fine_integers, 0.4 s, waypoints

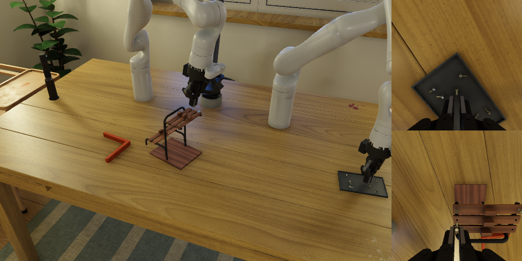R 374 61 229, -6 -19 -98, 95 -30 0, 6. L 343 672 40, 0 0 -100, 86 -50 0, 7. Camera 1344 449 814, -77 -30 -57, -36 93 -1
37411,6150,22901,24278,17883,-2453,594,34327,67174,4047,27217,15657,-58,743

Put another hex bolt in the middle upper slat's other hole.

37289,5906,22147,24236,17864,-2535,21,34323,67188,4079,27229,15656,-44,871
